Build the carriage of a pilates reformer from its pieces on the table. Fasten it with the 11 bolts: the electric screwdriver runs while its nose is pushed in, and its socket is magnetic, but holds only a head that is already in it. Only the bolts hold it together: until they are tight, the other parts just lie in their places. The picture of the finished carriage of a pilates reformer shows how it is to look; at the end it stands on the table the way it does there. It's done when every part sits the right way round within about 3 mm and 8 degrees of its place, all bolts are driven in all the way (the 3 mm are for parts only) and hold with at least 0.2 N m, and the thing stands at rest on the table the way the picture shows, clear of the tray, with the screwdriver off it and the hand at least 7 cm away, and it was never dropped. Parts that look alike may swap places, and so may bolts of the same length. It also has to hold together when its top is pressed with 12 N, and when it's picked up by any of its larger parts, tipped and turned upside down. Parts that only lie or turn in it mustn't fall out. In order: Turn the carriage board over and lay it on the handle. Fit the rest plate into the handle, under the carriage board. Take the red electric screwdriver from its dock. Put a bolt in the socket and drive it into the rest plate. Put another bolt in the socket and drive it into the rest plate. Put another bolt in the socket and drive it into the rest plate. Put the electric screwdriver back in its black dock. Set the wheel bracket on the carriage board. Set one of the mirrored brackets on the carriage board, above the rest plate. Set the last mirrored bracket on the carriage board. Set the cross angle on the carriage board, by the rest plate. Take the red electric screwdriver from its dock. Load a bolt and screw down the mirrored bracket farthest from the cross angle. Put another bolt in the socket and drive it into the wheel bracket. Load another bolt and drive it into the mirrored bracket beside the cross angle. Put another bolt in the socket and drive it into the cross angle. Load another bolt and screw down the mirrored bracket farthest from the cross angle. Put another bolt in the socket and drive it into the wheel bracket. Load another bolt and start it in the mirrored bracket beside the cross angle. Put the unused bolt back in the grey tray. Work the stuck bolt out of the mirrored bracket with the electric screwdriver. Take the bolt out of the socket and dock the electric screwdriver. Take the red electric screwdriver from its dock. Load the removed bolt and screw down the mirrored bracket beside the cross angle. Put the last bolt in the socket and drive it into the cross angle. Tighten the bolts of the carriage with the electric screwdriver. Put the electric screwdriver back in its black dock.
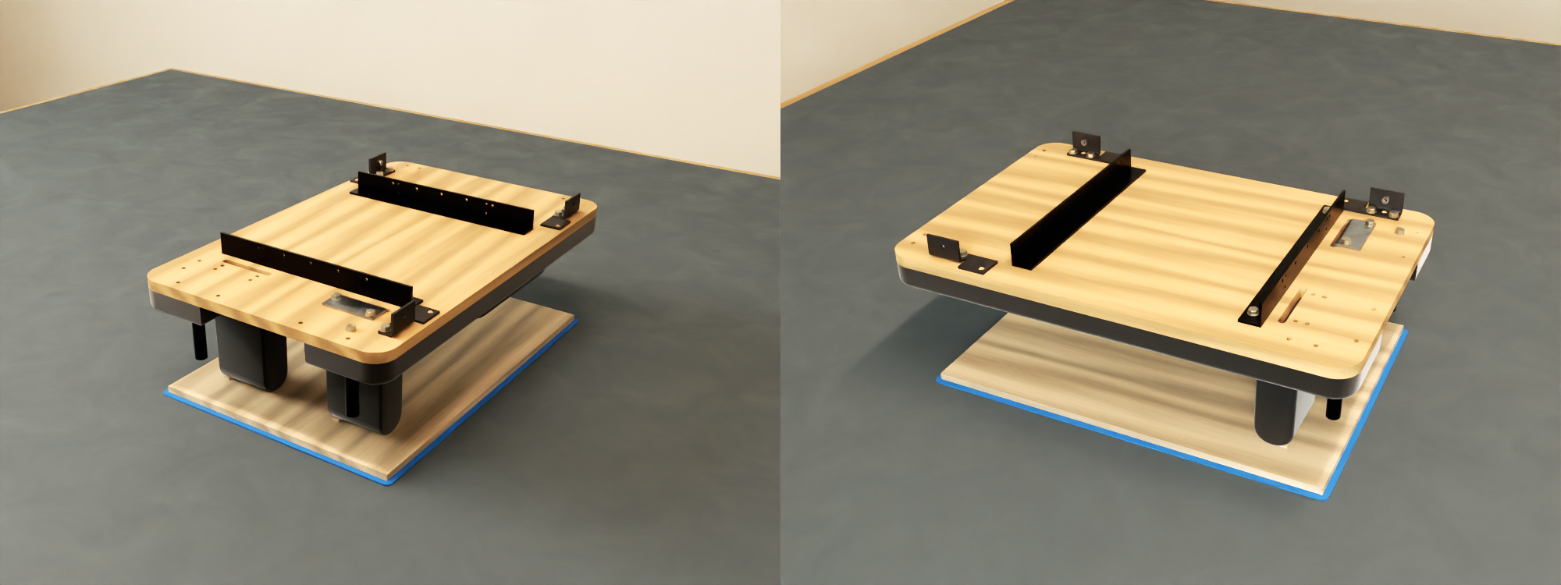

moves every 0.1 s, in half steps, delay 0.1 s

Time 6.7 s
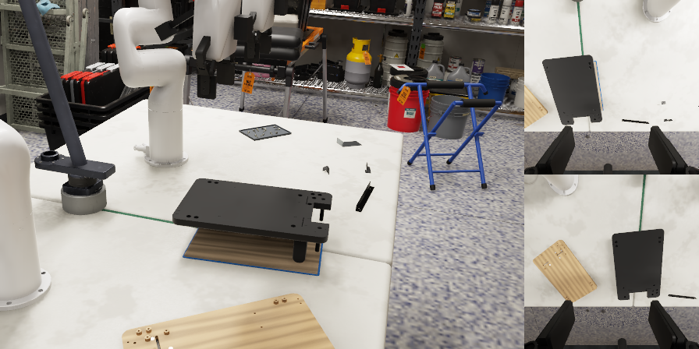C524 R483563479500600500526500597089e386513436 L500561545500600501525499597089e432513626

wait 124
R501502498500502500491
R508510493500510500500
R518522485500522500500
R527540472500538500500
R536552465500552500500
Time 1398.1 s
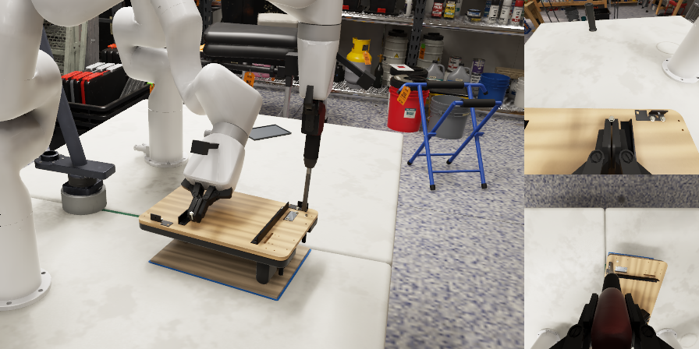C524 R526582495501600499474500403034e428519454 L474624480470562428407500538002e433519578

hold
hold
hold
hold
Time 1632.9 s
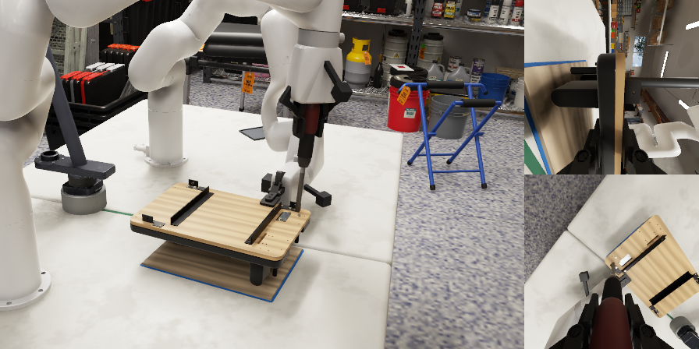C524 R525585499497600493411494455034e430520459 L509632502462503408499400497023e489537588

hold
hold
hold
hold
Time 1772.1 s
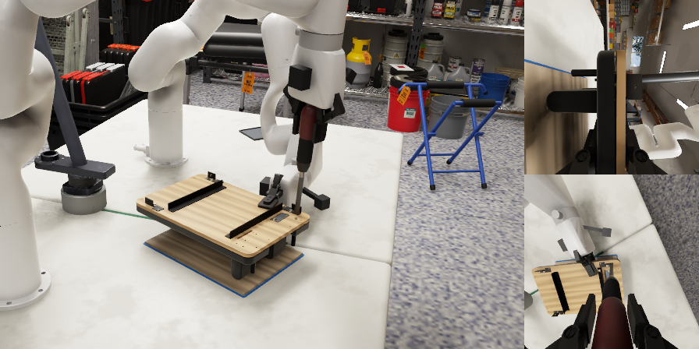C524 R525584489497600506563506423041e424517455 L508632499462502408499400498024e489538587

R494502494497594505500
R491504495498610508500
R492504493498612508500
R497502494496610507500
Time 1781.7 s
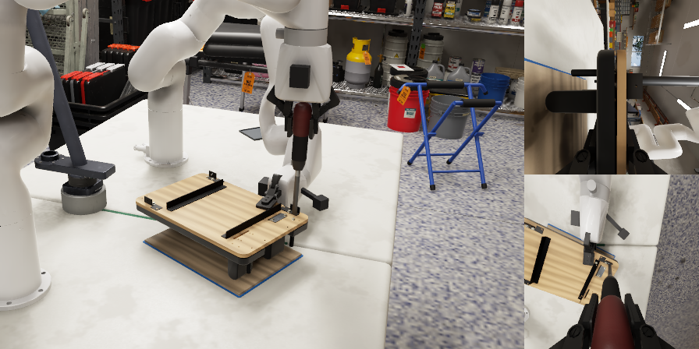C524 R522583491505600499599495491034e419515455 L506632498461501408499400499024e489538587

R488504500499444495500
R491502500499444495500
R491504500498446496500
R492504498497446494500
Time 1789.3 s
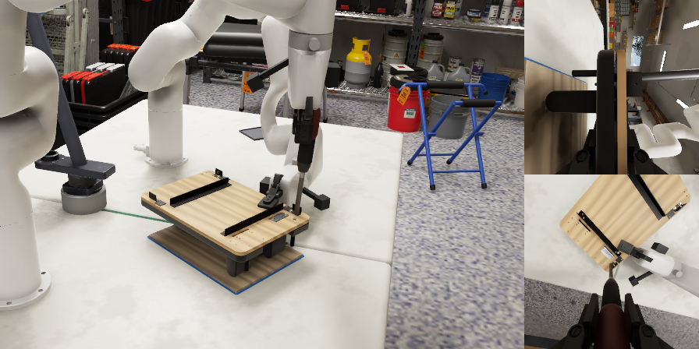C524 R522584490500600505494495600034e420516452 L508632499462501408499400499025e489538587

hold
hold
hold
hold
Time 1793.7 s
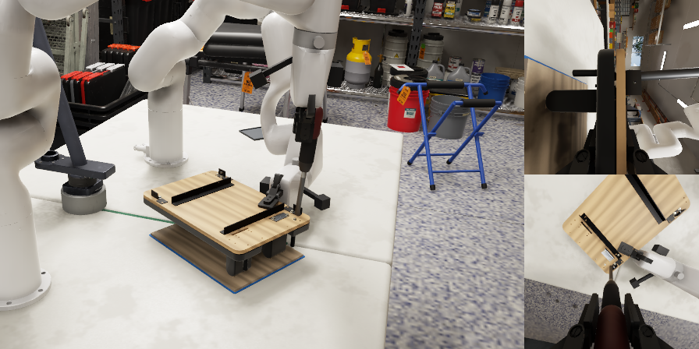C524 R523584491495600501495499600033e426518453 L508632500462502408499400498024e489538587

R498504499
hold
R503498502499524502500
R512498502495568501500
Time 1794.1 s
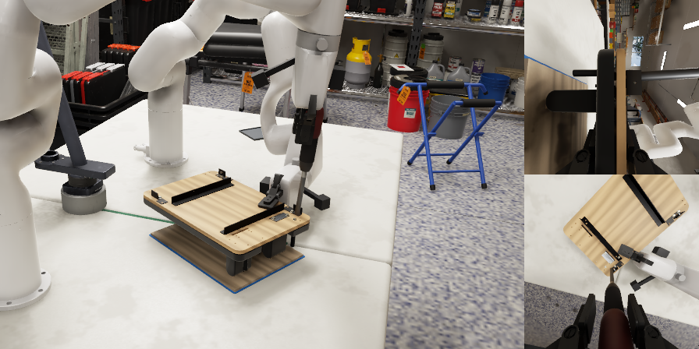C524 R523584491493600501509499600041e427518452 L508632500462502408499400498024e489538587

R518500501492600502500
R521500500492610502500
R515502502493610501500
R506500501491612500500
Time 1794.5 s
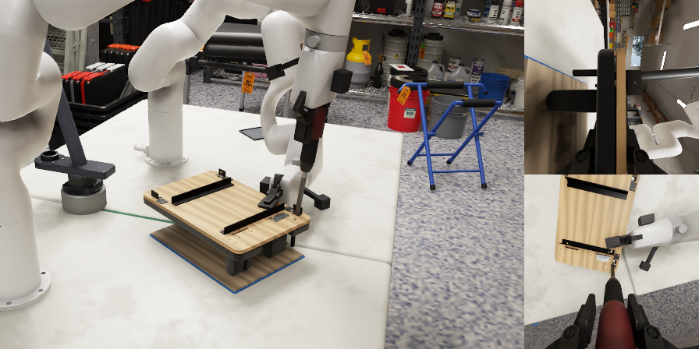C524 R527585491492600501571505570041e430520454 L508632500462502408499400498024e489538587

R501498498491612500500
R498500499492610502500
R500500500492610502500
R502500501491610500500
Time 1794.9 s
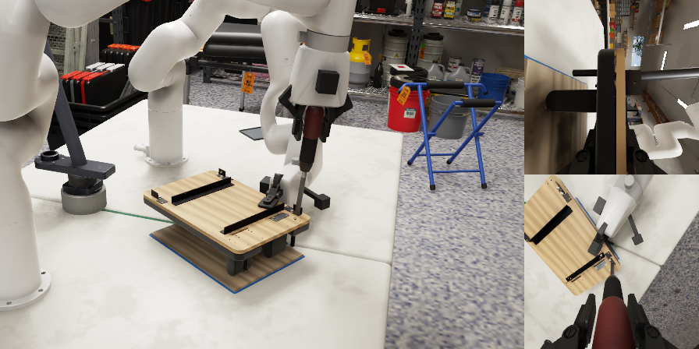C524 R526584490492600501600508496041e430520455 L508632500462502408499400498024e489538587

R500500500491612500500
R500500500492614502500
R500500500492612502500
R500500500492612502500
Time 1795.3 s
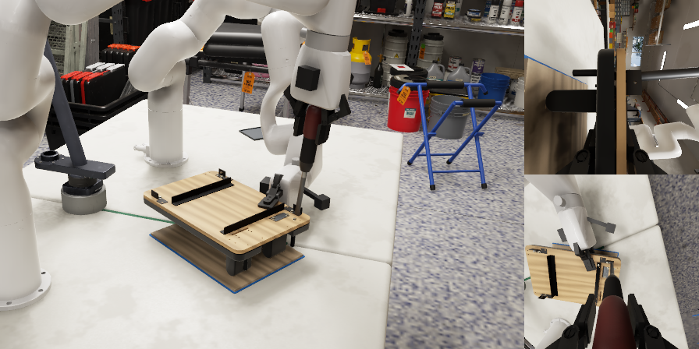C524 R526584490492600501565506424041e430520457 L508632500462502407499400498024e489538587

R500500500491612500500
R500500500491610500500
R499500502492610502500
R501500498492612502500
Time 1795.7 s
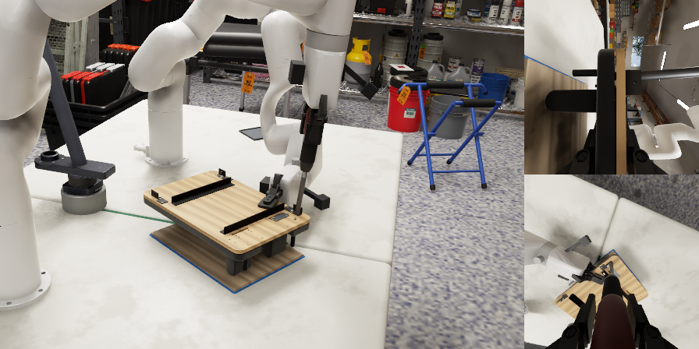C524 R525584490492600501489500401041e429520458 L508632500462502407499400498024e489538587

R500500500490614501500
R500500500490614501500
R500500500492612502500
R501500498493612501500
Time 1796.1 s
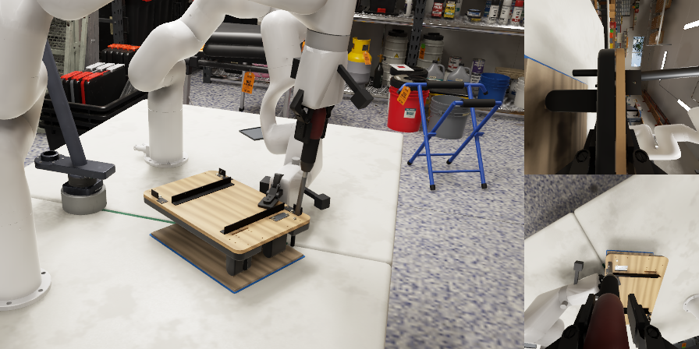C524 R525584491492600501419494441041e429520460 L508632500462502408499400498024e489538587

R499500502491610500500
R499500502490610501500
R501500498492610502500
R501500498492612502500
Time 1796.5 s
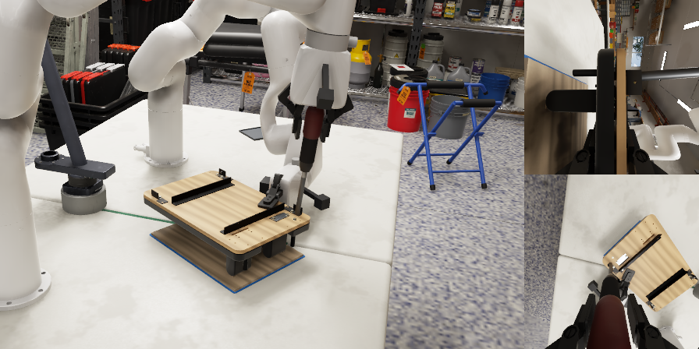C524 R526584491492600501402492519041e428520461 L508632500462502407499400498024e489538587

R499500502492610502500
R500502500490610501500
R501502498493588501460
R500500500497542501500
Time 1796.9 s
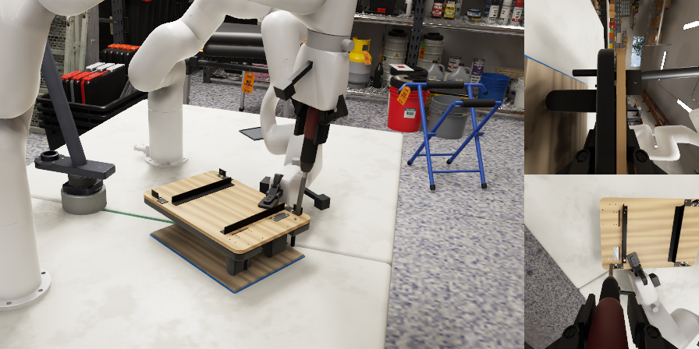C524 R526584491492600501442494581041e428520462 L508632500462502407499400498024e489538587

hold
hold
R500500500500500500500
hold
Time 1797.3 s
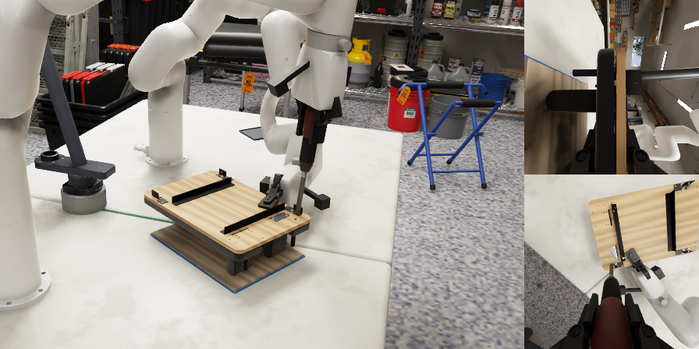C524 R526584491492600502446494584033e428520462 L508632500462502407499400498024e489538587

hold
hold
hold
hold
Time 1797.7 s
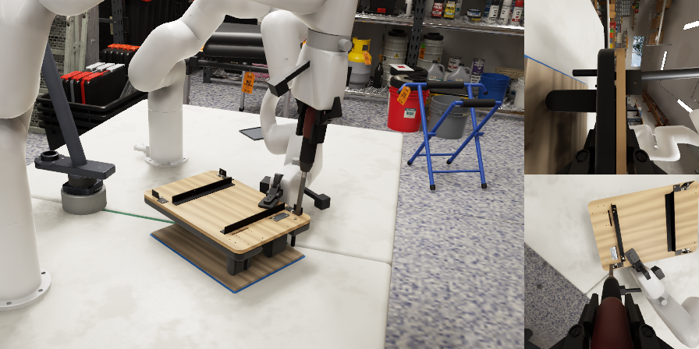C524 R526584491491600502446494584033e428520462 L508632500462502407499400498024e489538587

hold
hold
hold
hold
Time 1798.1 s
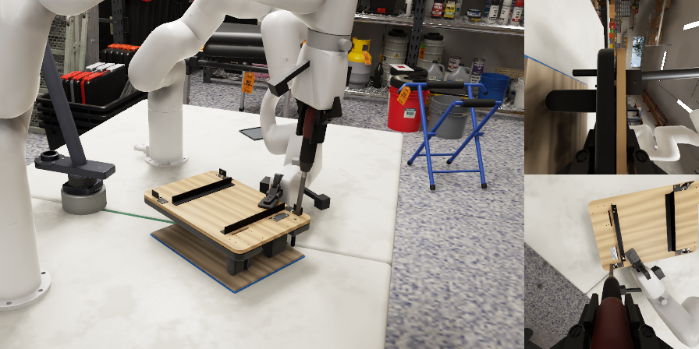C524 R526584491492600501446495584033e428520462 L508632500462502407499400498024e489538587

hold
R500502500
hold
hold
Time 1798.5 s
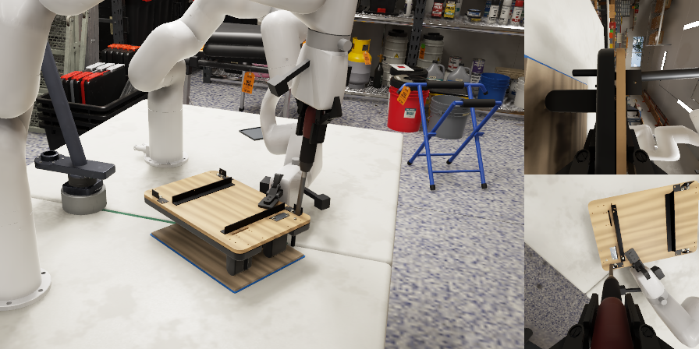C524 R526584491492600501446495584033e428520462 L508632500462502407499400499024e489538587

hold
R501502503501492498500
R501502503501482498500
R501502503501476498500
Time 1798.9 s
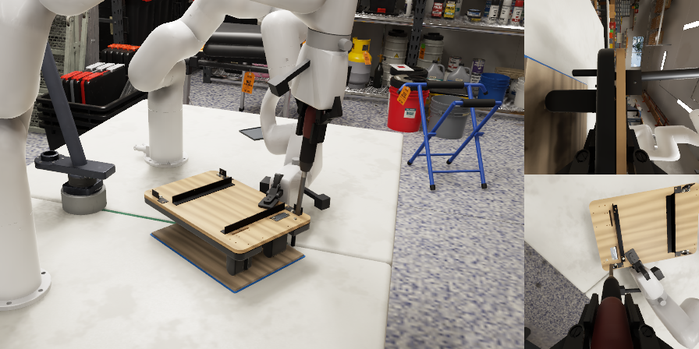C524 R526584491492600501441494580033e428520462 L508632500462502407499400498024e489538587

R501502503501476498500
R501500503500478500500
R500500504500476500500
R500500504501476498500
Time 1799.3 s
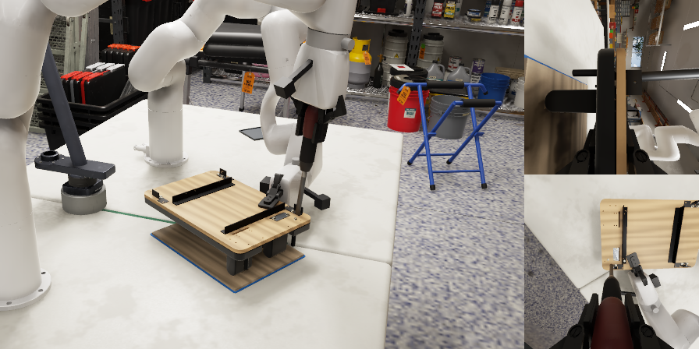C524 R526584492492600499428495569033e429520462 L508632500462502407499400498024e489538587

R501500503503476499500
R500500504502476501500
R500500504502476501500
R499502506501476498500
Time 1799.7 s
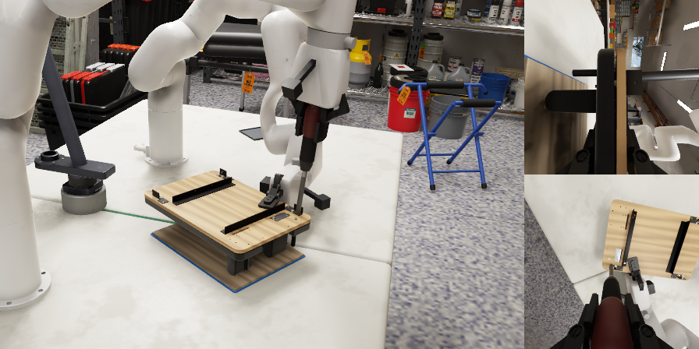C524 R526584492492600498417495556033e429520462 L508632500462502407499400498024e489538587

R500502504503476499500
R501502503502476501500
R499500502502476501500
R498502503500478500500
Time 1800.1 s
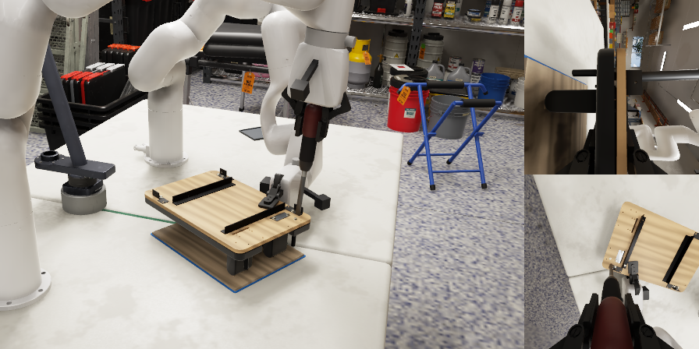C524 R525584493493600496408495538033e429520462 L508632500462502407499400499024e490538587

R497502505500478500500
R498502503503476499500
R499500502503476499500
R501502503502476501500
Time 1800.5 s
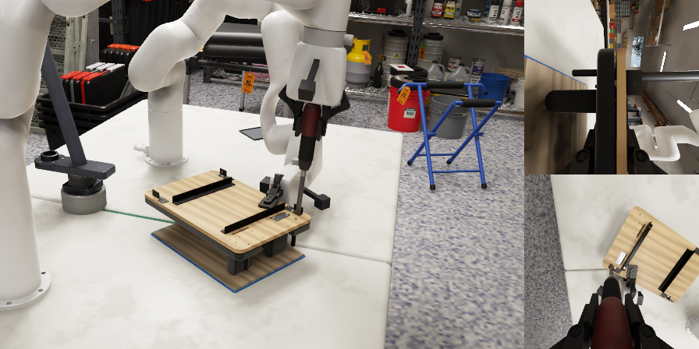C524 R525584493493600495403495524033e428520462 L508632500462502407499400499024e489538587

R498504503503476499500
R498502503502476501500
R496502502502478501500
R496502502500478500500
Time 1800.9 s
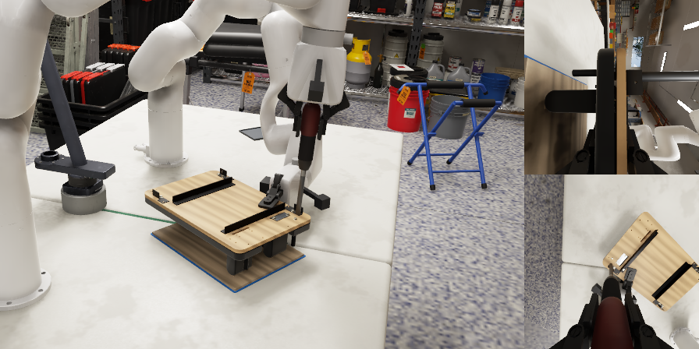C524 R525584494495600494400495504033e428519462 L508632500462502407499400499024e489538587

R496502502502478501500
R499502502502484501500
hold
hold
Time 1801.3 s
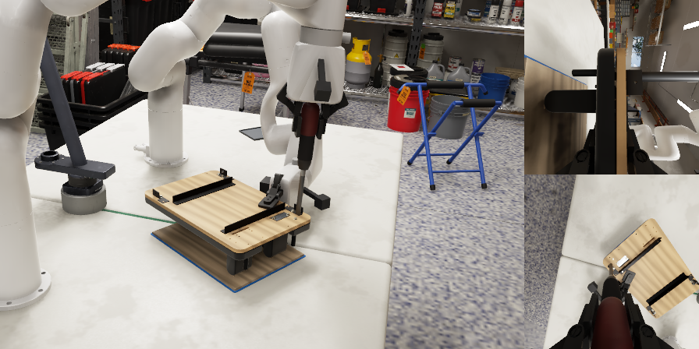C524 R524584494495600494400495495033e427519462 L508632500462502407499400499024e489538587

hold
hold
hold
R497504501
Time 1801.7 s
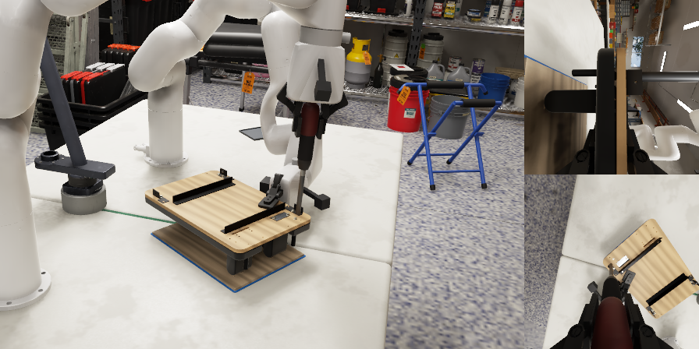C524 R524584494495600494400495495033e427519462 L508632500462502407499400499024e489538587

R499502502
hold
R500502500
hold
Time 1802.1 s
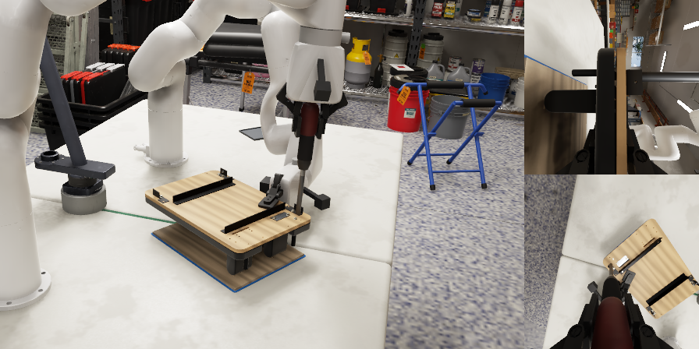C524 R524584494496600494400495495033e427519462 L508632500462502407499400498024e489538587

R497504501502498501500
R499506502502488501500
R498500503501480503500
R498502503502476501500
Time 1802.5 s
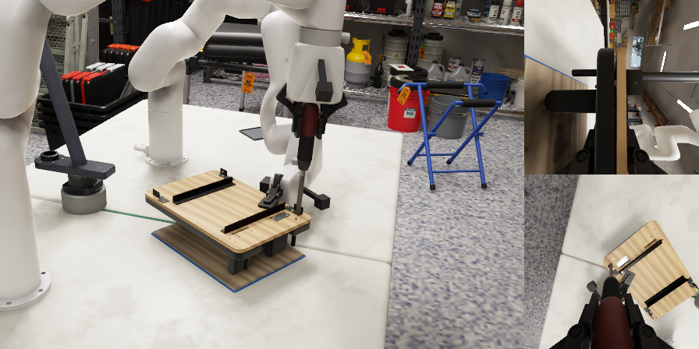C524 R524584494496600494401495487033e427519462 L508632500462502407499400498025e489538587

R496502502500476500500
R497502501501476503500
R497502501502476501500
R496504500502476501500
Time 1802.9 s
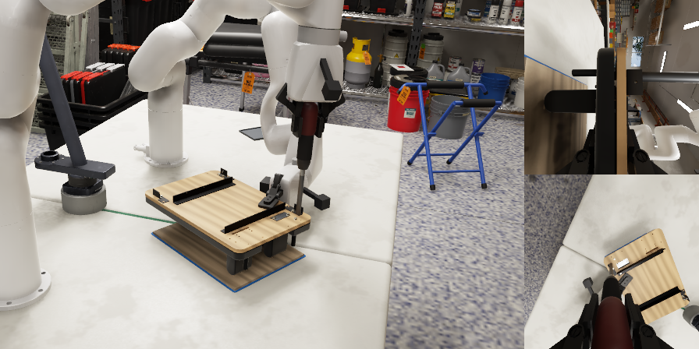C524 R524584494497600493405495470033e426519462 L508632500462502407499400498024e489538587

R496502502500476500500
R496502502502476501500
R496502500501478503500
R496502500501476503500
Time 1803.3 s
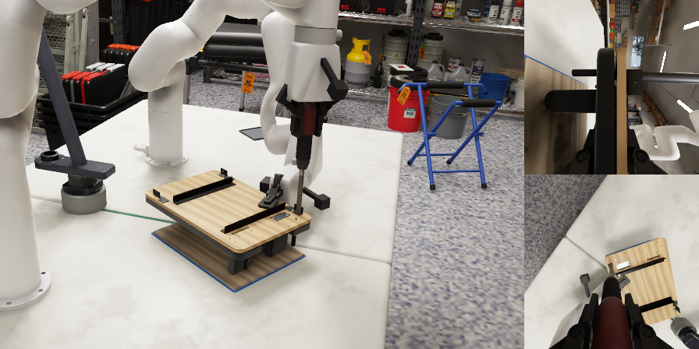C524 R523584494498600493411495454033e425518461 L508632500462502407499400498024e489538587

R495502501499476502500
R496504500502476501500
R496502500502476501500
R496502500502476501500
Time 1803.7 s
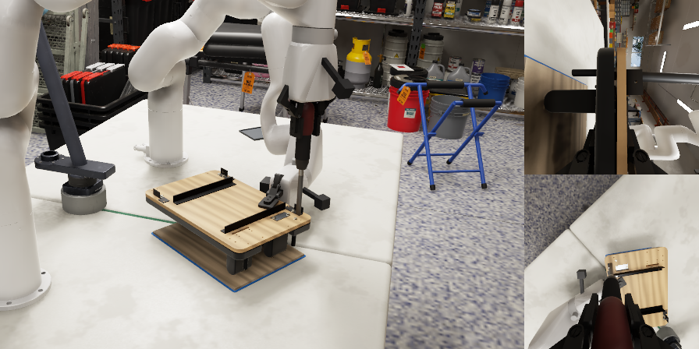C524 R523584494500600492421495439033e424518461 L508632500462502407499400499024e489538587

R495502501502476501500
R496502500501478503500
R496502500501476503500
R496504500499476502500
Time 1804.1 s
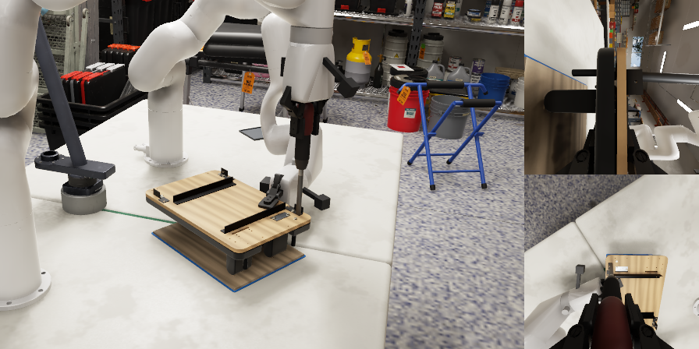C524 R522584494501600492432495427033e423517460 L508632500462502408499400499024e490538587

R496502500502476501500
R496502500502476501500
R494502499502478501500
R495502501502476501500
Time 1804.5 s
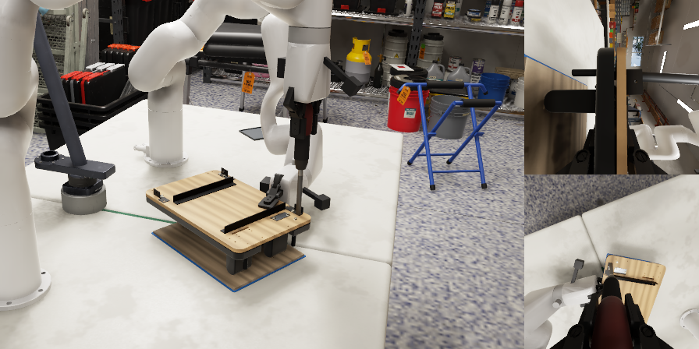C524 R522584494502600492448494415033e422517460 L508632500462502407499400498024e489538587

R494502499502478501500
hold
R496502500
hold
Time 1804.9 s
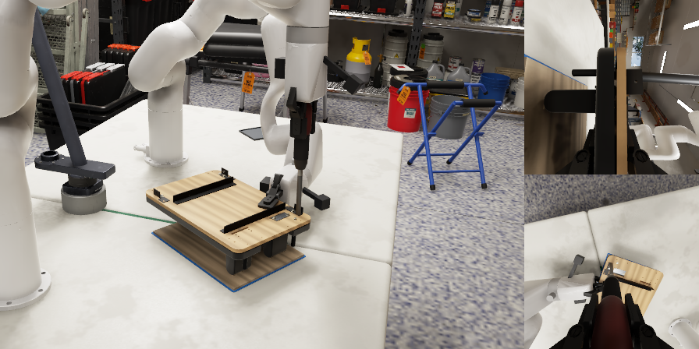C524 R522584494503600492454494411033e421516460 L508632499462502408499400498024e490538587

hold
R497506501
R497504501
hold
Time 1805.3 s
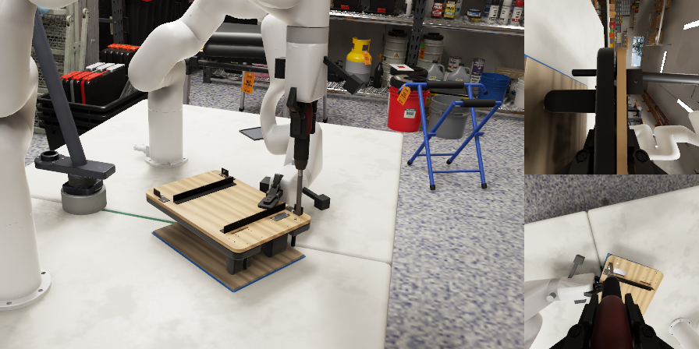C524 R522584494503600492454494411033e421516460 L508632499462502408499400499024e490538587

R496502500
R496504500
R497504501
hold
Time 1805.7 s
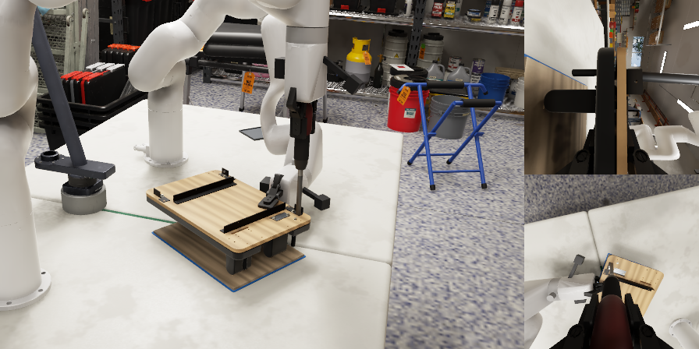C524 R522584494503600492454494411033e421516460 L508632499462502408499400498024e489538587

hold
hold
hold
hold
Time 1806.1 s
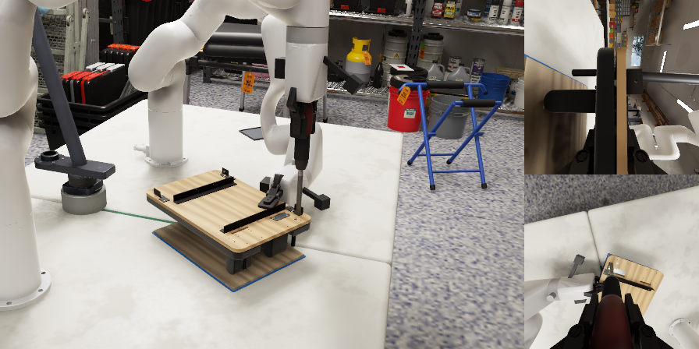C524 R522584494503600493454495411033e421516460 L508632499462502408499400498024e489538587

R496504500
hold
hold
hold
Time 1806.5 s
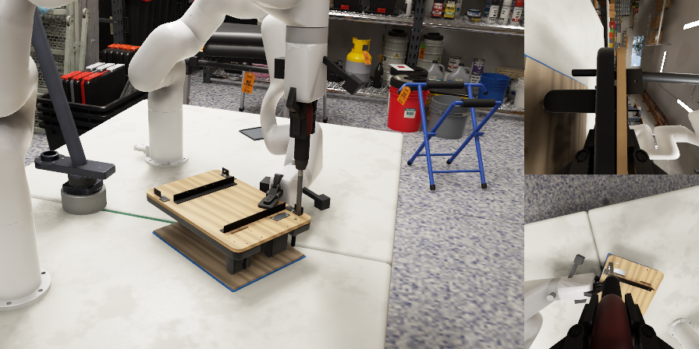C524 R522584494503600492454494411033e421516460 L508632499462502408499400499024e490538587

hold
R497504498502500501500
hold
hold
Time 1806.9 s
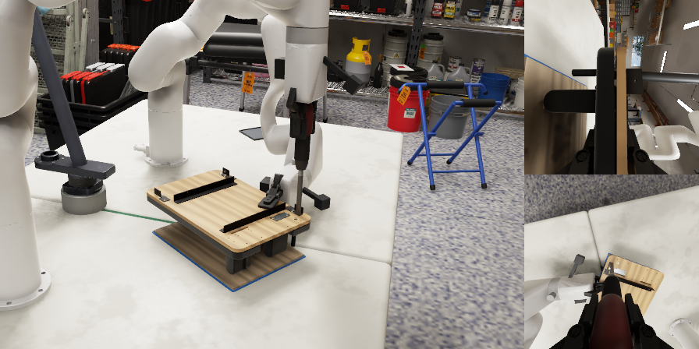C524 R521584494503600492455494411033e421516460 L508632499462502408499400498024e490538587

hold
R498504499
R498504499
hold
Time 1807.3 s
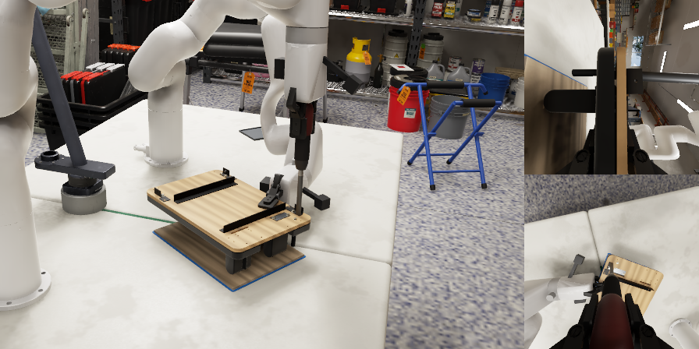C524 R522584494503600492455494411033e421516460 L508632499462502408499400498025e489538587

hold
hold
hold
hold
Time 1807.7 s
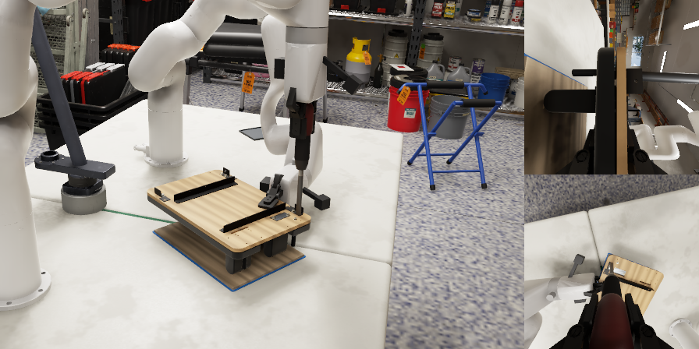C524 R521584494503600492455494411033e421516460 L508632499462502408499400498024e489538587

hold
hold
R498502499
hold
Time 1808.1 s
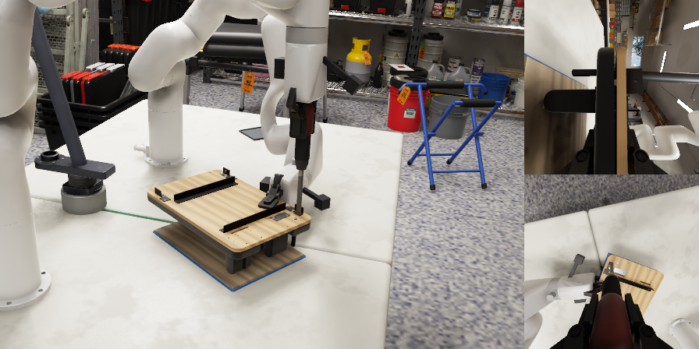C524 R521584494503600492455494411033e421516460 L508632500462502408499400498024e489538587

hold
hold
hold
R498504499
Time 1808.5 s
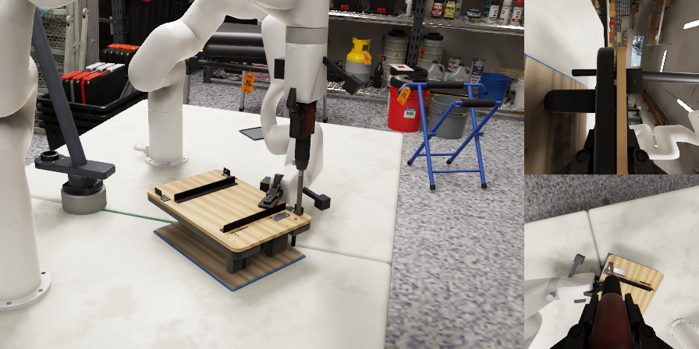C524 R521584494503600492455494411033e421516460 L508632500462502408499400499024e490538587

R498502499
hold
hold
hold
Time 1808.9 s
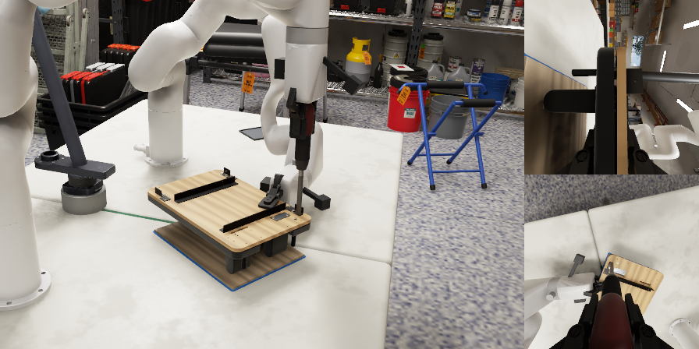C524 R521584494503600492455494411033e421516460 L508632500462502408499400499024e490538587

hold
hold
R498502499
hold
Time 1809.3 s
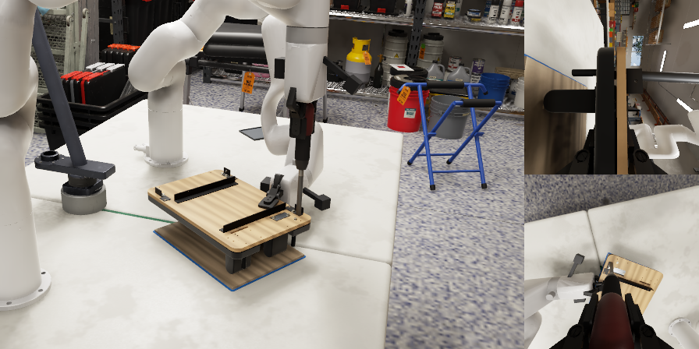C524 R521584494502600492455494411033e421516460 L508632500461501408499400499024e490538587

hold
R498504499
R498502499
hold
